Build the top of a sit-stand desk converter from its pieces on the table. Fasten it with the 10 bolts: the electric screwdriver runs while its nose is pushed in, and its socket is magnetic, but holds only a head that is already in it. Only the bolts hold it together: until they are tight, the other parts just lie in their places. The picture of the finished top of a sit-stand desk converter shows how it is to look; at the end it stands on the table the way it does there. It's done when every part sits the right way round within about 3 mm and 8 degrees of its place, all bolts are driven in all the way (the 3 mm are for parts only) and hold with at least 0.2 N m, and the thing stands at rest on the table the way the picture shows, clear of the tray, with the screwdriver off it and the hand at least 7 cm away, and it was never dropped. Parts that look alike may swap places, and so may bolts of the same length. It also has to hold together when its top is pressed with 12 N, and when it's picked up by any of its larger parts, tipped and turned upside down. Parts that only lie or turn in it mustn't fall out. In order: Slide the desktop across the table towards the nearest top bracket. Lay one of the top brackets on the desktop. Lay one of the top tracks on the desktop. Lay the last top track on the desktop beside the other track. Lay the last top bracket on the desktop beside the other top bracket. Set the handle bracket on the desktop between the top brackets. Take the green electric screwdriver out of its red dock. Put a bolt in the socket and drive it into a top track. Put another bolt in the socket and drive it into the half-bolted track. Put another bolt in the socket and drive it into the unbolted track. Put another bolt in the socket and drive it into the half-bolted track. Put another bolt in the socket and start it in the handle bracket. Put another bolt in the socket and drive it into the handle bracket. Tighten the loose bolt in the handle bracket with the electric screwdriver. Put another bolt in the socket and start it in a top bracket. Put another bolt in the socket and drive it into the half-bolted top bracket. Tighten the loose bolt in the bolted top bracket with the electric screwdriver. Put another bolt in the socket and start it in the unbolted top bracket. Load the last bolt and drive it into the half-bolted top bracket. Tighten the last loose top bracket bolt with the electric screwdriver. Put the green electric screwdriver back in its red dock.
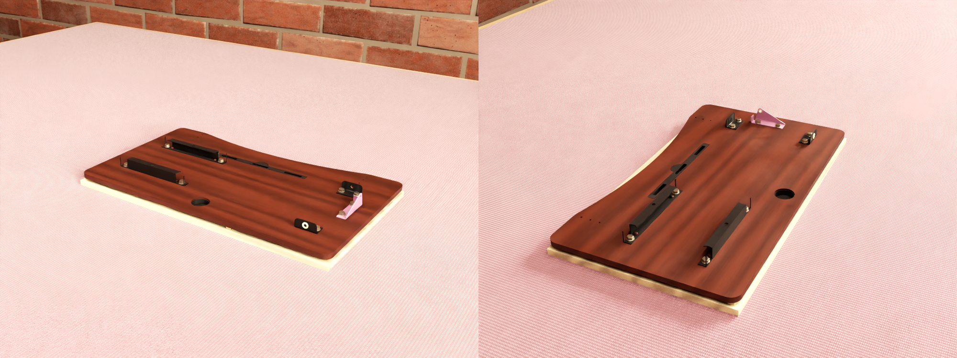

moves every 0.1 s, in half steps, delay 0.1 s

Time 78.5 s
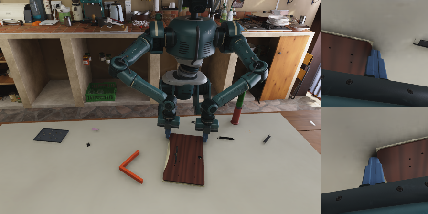C534 R514695470499600500599501484000e451606492 L562695463503600500599497486000e621608493

R513498519 L475498524
R512498524 L474498528
R511498525 L475498531
R512498528 L474498536
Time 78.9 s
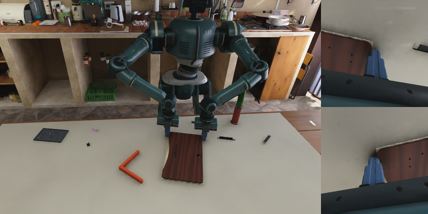C534 R513695474499600500599501484000e450606493 L561695466503600500599497486000e622607493

R509498531 L473498537
R510498534 L472498539
R510498534 L473498540
R510498534 L473498540
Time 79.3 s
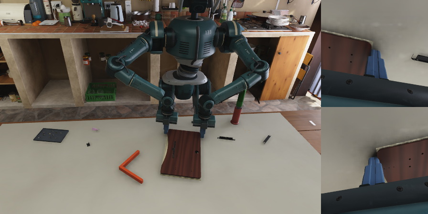C534 R512695480499600500599501484000e447606495 L560695472503600499599497486000e623607493

R509498531 L472498539
R509498529 L474498536
R510498527 L475498534
R511498523 L476498530
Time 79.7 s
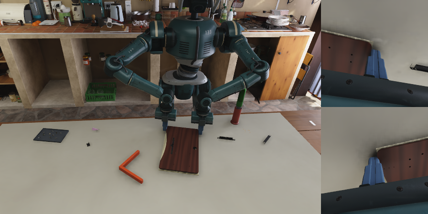C534 R510695487499600500599501484000e444607498 L558695480503600500599497486000e623608493

R512498518 L477500525
R512498514 L478500521
R514500508 L478500516
L481500513
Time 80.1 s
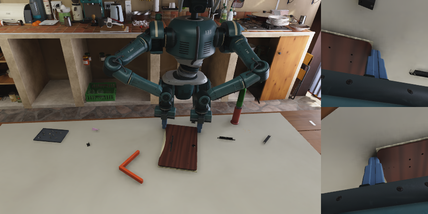C534 R509695491499600500599501484000e443607499 L558695483503600499599497486000e623608494

R515500503
hold
hold
R516498502e491538523 L480500510e501516506
hold
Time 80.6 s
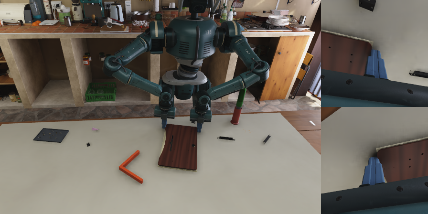C534 R509695491499600500599501484000e443607499 L558695483503600499599497486000e623608494

R514498501499498494500
hold
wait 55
R513498499 L484500508
R506498502 L491500506
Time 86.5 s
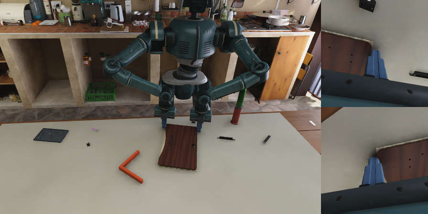C534 R509695491498600500599502484000e442611502 L558695483503600499599497486000e623609494

R498496503 L496498505
R492492504 L506494505
R488480503 L512482501
R489462502 L511462498
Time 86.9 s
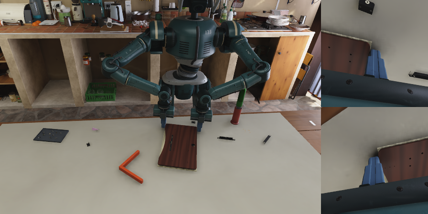C534 R508694492501600500599499485000e440611503 L558694484500600500599500485000e625609495

R494450501 L507448497
R497446500 L506446499
R497452498 L504454498
R498464499 L503464500
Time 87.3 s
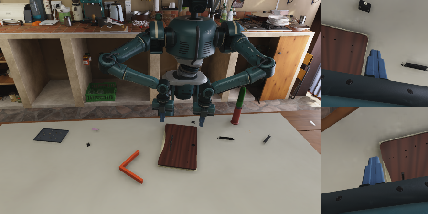C534 R507684492501600500599499485000e436606505 L560683483500600500599500485000e629603494

R497480500 L500478500
R499492502 L500490500
hold
hold
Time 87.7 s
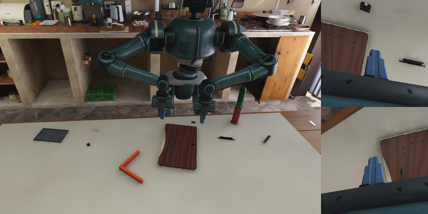C534 R506680492501600500599499485000e435604506 L560679483500600500599500485000e630600494

hold
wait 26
L500500500500500500540
R494488495 L496498509
R484472491 L490496525
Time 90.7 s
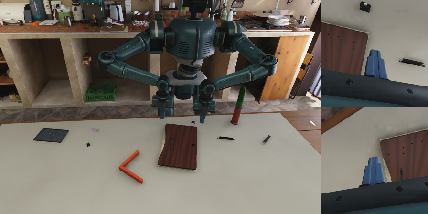C534 R506680492501600500599499485000e435604505 L560679483500600500599500485002e630600494

R473452486 L482494546
R465434480 L475494561
R460422473 L473494564
R459418468 L476496557
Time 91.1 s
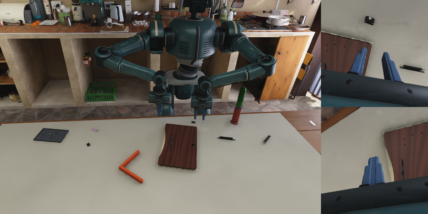C534 R500668488501600500599499485000e429596512 L556678494500600500599500485040e627601493

R457414467 L481496543
R456414468 L489498529
R457414471 L494498515
R461416472 L498500506
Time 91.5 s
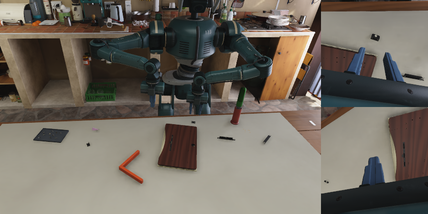C534 R492652482501600499599499485000e425591517 L553678502500600500599500485040e624602493

R464424474
R468432477
R476448482e498480506
R484466488
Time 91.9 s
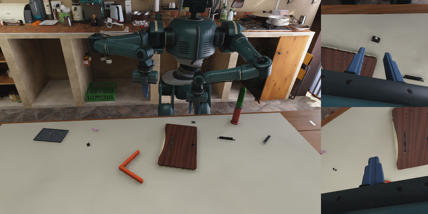C534 R484635477501600499599499485000e423586521 L552678503500600500599500485040e624602492

R490484493
R497494498
hold
hold
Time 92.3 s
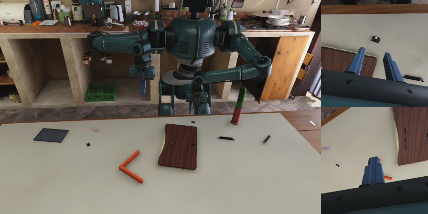C534 R482630475501600500599499485000e422584521 L552678503500600500599500485040e624602493

hold
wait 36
L500508500500502500500
L500522503498506499500
L501538506500510500500
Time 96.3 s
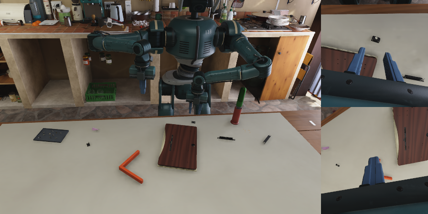C534 R482630475501600500599499485000e422584521 L552678502500600500599500484040e624603493

L500548510500512500500
L500546510500512500500
L501538508500510500500
L502524504
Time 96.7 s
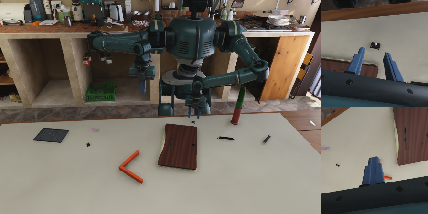C534 R482630475501600500599499485000e422584521 L552687504500600500597500477040e622607493

hold
hold
hold
hold
hold
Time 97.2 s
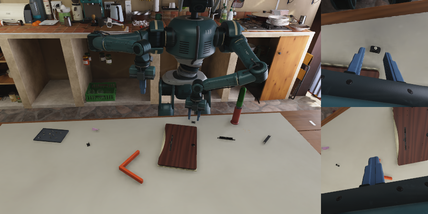C534 R482630475501600500599499485000e422584521 L553690505500600500597500475040e622609494

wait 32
L502502501
L503506500
L501510498
L500510500
L500508500
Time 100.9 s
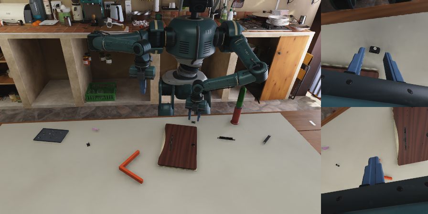C534 R482630475501600500599499485000e422584521 L553691504500600500597500475040e622609494

L500510500
L500510500
L500510500
L501508498
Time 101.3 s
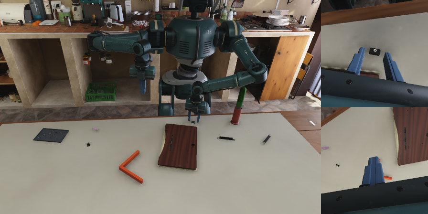C534 R482630475501600500599499485000e422584521 L553693505500600500597500475040e622611494

L501508498
L500508500
L498506499
L498506499
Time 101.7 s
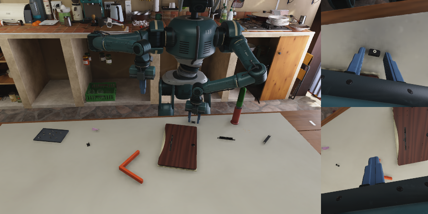C534 R482630475501600500599499485000e422584521 L553695504500600500597500475040e622612494

L500506500
L502506501
L500500500
hold
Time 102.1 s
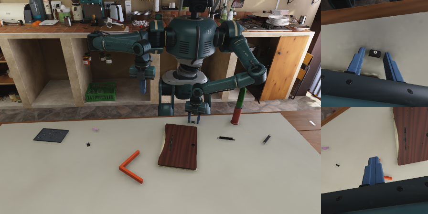C534 R482630475501600500599499485000e422584521 L553696504500600500597500475040e621612495

hold
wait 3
L500500500500500500494
hold
L502500501500500500494
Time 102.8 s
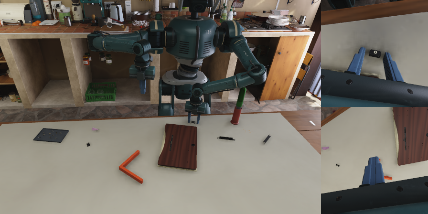C534 R482630475501600500599499485000e422584521 L553696504500600500597500475034e621612495

hold
L500500500500500500494
hold
L500500500500500500494
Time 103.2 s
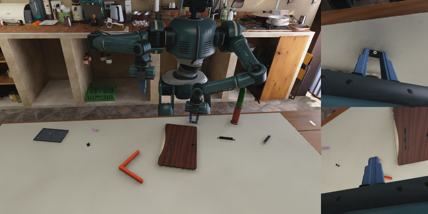C534 R482630475501600500599499485000e422584521 L553696504500600500597500475023e621612495

L500500500
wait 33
R503502500501504498514 L500496500
R512506494500518493509 L500478500
R524510490502534487500 L503458500
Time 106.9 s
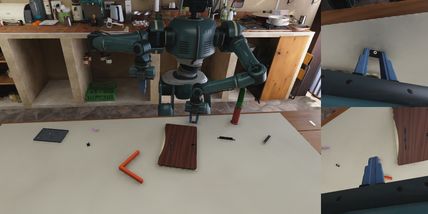C534 R482630475501600500599499484000e422584521 L553696504500600500597500475023e621612495

R534516487506550482500 L503440500499498502500
R541522485509560477500 L508432499499494504500
R545522483512564474500 L523426492501482513500
R548520481513564475500 L542424483502468521500
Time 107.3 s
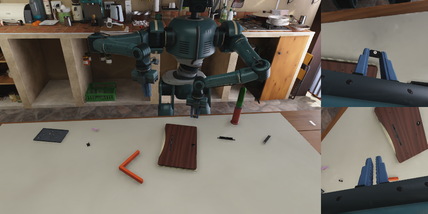C534 R489634472514599501587488452008e423586519 L554684504498600499597501476023e625605493

R550518482518562476500 L554424477503460527500
R547518482520562475500 L560426472505454531500
R545518483523562475500e506506492 L562428469507452535500
R545518483526560477500 L562428469510452534500
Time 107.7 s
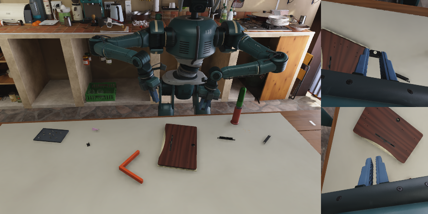C534 R499638468533594503552484416008e425589517 L564668500480598498598520504023e649598503

R546518484529558477500 L562428469514454535500
R546520484532558476500 L558432468516454536500
R546518484536556477500 L549438464520454537500
R545518486538554478500 L539450459523454539500
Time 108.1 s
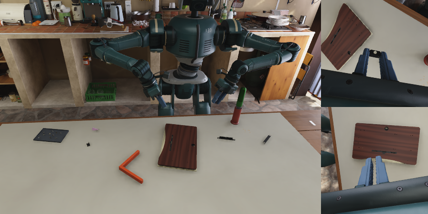C534 R509642465551586504509499400008e426591514 L578652493456590496582542539023e670592524

R546518484540552479500 L519468450530454541500
R546516481542550479500e513514482 L497488446531456542500
R544516480545550478500 L475510442534460542500
R542514479545548478500 L459528441535462540500
